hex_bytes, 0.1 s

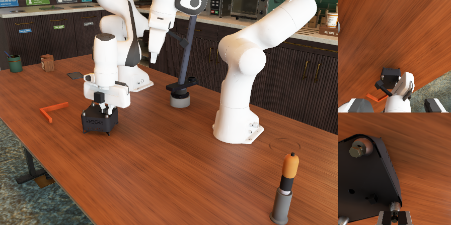R -235 499 1063, -4 100 -8, 87 0 -49, 8. L -46 283 1070, -17 98 1, -8 0 -100, 80. Camera 1368, 1 43 90, 100 -1 0

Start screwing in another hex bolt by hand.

80080280082A7FE9D7ED2800800800800800800010
